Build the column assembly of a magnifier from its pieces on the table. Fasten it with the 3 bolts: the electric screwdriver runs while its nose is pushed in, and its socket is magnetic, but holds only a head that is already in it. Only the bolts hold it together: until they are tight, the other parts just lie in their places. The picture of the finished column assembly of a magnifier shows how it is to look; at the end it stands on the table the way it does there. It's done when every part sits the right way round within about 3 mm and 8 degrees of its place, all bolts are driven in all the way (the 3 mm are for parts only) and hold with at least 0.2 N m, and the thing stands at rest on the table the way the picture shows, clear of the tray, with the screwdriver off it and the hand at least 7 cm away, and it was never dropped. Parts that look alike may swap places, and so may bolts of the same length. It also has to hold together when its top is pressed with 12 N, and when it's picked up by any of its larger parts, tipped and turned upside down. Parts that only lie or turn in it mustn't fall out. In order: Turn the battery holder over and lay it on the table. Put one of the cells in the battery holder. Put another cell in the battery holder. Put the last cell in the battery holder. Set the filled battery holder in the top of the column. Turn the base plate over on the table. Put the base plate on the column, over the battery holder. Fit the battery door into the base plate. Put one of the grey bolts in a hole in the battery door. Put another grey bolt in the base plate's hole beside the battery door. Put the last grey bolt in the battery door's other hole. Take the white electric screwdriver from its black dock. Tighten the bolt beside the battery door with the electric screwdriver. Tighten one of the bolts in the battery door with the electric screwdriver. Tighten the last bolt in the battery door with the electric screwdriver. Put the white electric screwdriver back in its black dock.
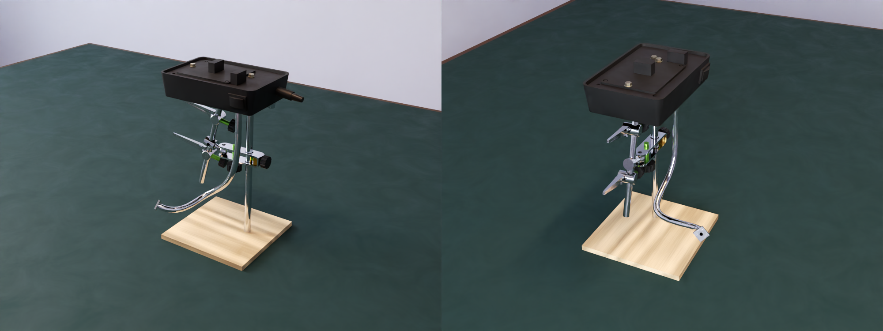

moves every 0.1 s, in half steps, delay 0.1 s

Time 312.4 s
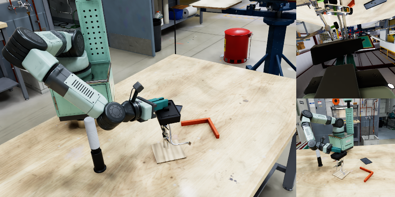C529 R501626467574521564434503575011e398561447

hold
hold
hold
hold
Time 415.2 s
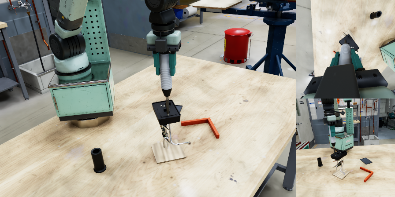C529 R502591450500600500404500528035e440511499

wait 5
R500500500
hold
R500500500
R500500500
R500502500
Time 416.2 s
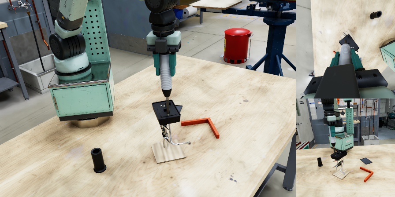C529 R502592450500600500404500528035e440511499

hold
hold
hold
hold
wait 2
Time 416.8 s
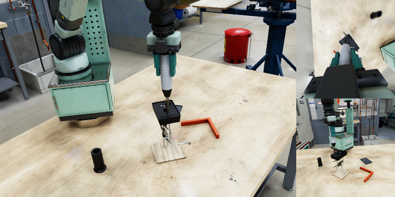C529 R503592450500600500404500528035e440511498

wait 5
Re506500506
hold
hold
R500498498
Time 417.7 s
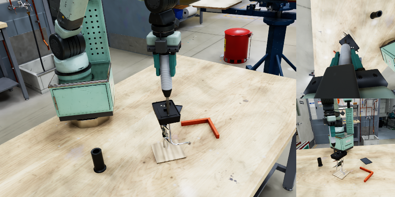C529 R503592450500600500404500528035e441511499

R502498498
R504498500
R502500502
R500498504
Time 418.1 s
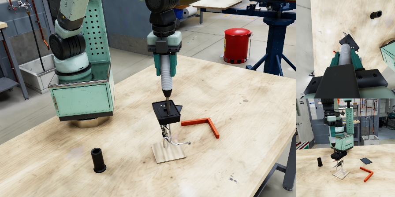C529 R503592450499600500404499528035e441512499

R498498504
hold
R496498500
R496500498
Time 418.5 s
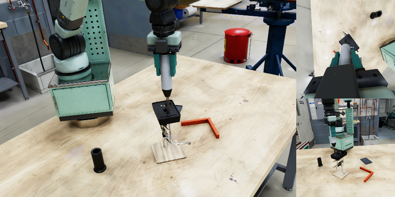C529 R503592451500600500404500528035e441511500

hold
R500498496
hold
R502500496
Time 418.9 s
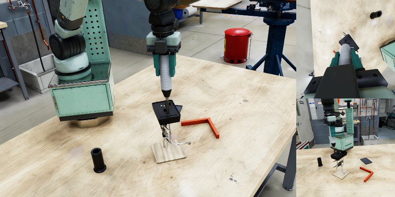C529 R502592450500600500404500528035e441511499

R502500500
R502500502
hold
R502498502
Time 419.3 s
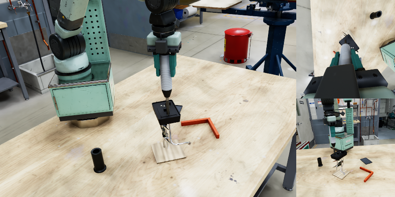C529 R503592450499600500404499528035e441512499

hold
R500498500
hold
R500498500
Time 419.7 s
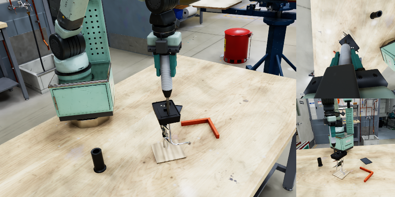C529 R503593451500600500404500528035e441511499

hold
hold
R500498500
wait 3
R500500500
R500504500
R500508500
hold
hold
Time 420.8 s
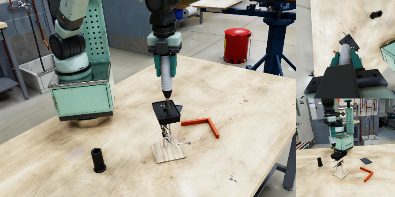C529 R503593451500600500404500528035e441512499

R500506500
hold
R498508500
hold
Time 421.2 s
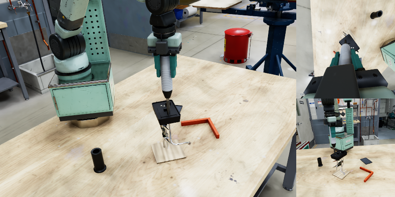C529 R503593451500600500404500528035e441512499

hold
R500506500
R500508500
hold
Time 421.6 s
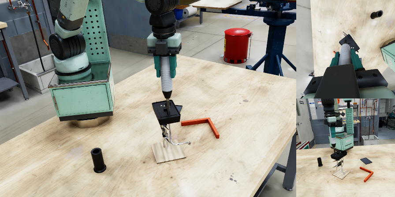C529 R503593451500600500404500528035e441512499

hold
hold
R500508500
hold
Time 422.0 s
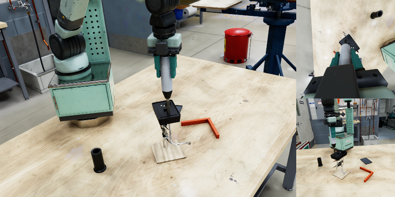C529 R503594451500600500404500528035e442512499

hold
hold
R498508500
hold
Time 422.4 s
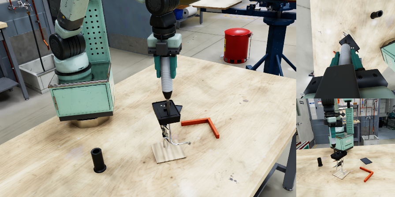C529 R503594451500600500404500528035e442512499

hold
hold
R500508500
hold
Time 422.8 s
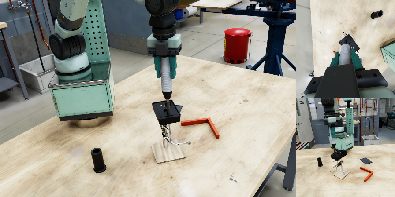C529 R503594451500600500404500528035e442512499

hold
hold
hold
hold
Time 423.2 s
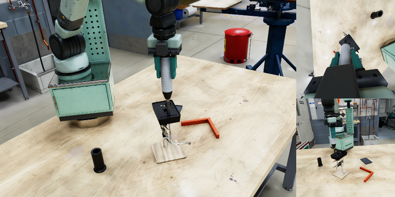C529 R503594451500600500404500528035e442512499

R500508500
hold
hold
hold
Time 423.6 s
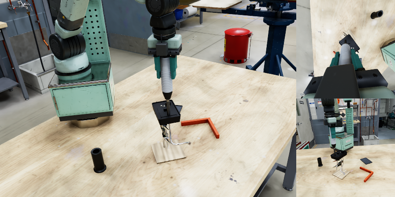C529 R503594451500600500404500528035e442512499

R500508500
R498508500
hold
hold
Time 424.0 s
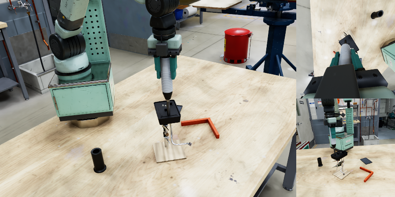C529 R503594451500600500404500528035e442512499

hold
hold
hold
hold
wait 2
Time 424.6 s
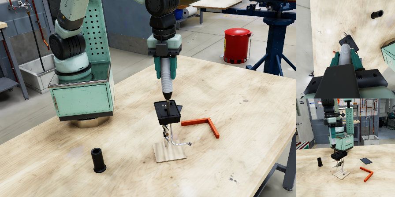C529 R503594451500600500404500528035e442512499

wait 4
Re510502506
hold
hold
R498508500
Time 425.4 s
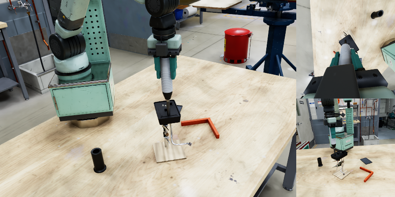C529 R503595451500600500404500528035e442512500

hold
hold
hold
hold
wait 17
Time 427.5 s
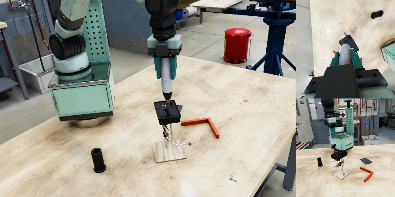C529 R503595451500600500404500528035e442512500

hold
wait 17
R500488500
R500450500
R496420498
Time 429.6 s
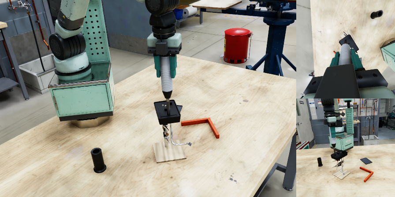C529 R503591451499600501404499528035e442511500

R488410496
R472430490
R452458481
R432486475
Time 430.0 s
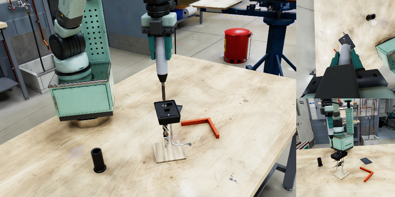C529 R497576448500600500404500528035e436508503

R416510475
R408524474
R406534478
R408540484
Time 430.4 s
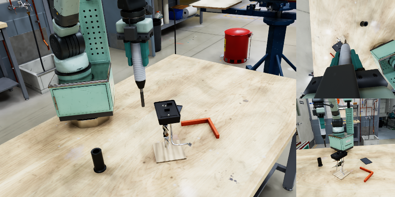C529 R477581443500600500404500528035e427503504

R408546488
R414550494
R416554499
R418558503
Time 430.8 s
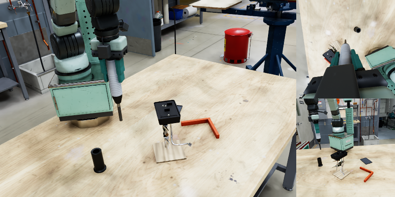C529 R458592441500600500404500528035e420501506

R422562505
R426566507
R432566509
R440566511
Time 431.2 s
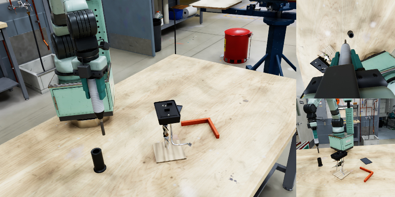C529 R442608443500600500404500528035e417501504

R458558509
R470550507
R484534502
R494522502
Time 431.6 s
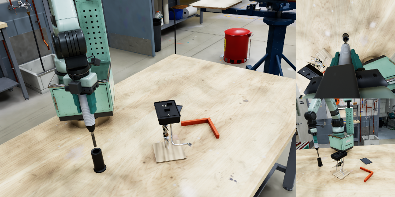C529 R435619444500600500404500528035e417503499

R500512502
R500504500
R500500500
hold
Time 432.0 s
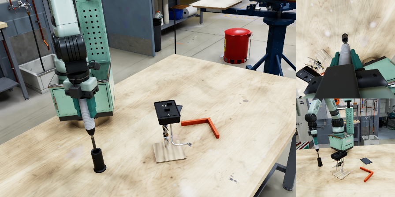C529 R435621444500600500404500528035e417504498

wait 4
R500498500
R500506500
R500514500
R500528500
R500540500
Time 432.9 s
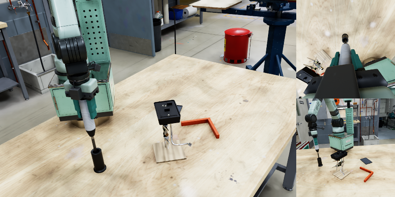C529 R435623444500600500404500528035e418505496

R500546502
R500548502
R500546500
R500542500
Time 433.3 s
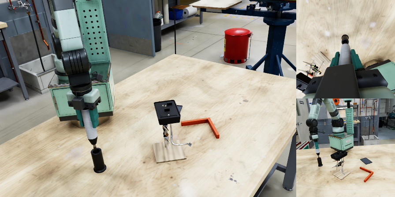C529 R435634444499600500404499528035e421509489

R500532500
R500522500
R500516500
R500510498
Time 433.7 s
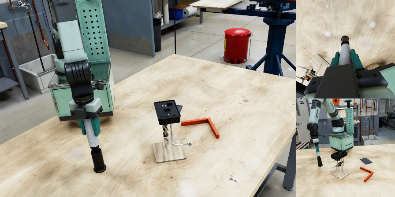C529 R435641444499600500404499528035e423513484

R500506500
R500504500
hold
hold
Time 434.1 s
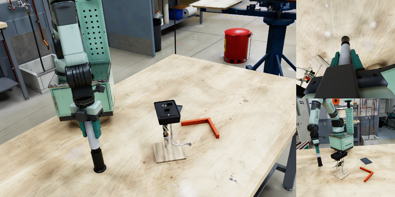C529 R435642444500600500404500528035e423513483

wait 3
R498502500500500500535
hold
hold
R500502500
hold
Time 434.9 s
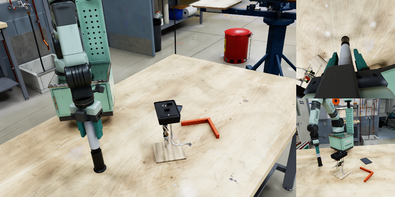C529 R435643444500600500404500528065e422514483

hold
R500498500
R500492500
R500482500
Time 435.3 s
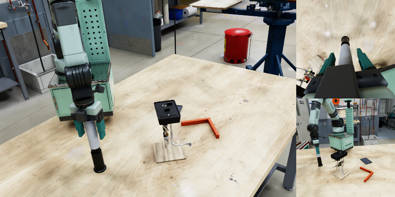C529 R435642444500600500404500528070e422513484

R500470500
R500458500
R500450500
R500446500
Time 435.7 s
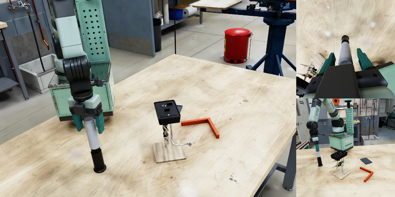C529 R435634444500600500404500528070e420509490

R500446500
R502448500
R500454500
R500464500
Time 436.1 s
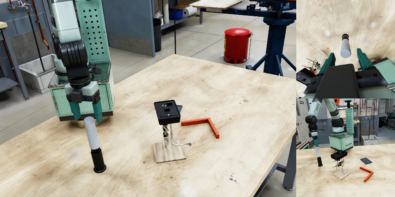C529 R435622444500600500404500528070e418504497

R500478500
R500488500
hold
hold
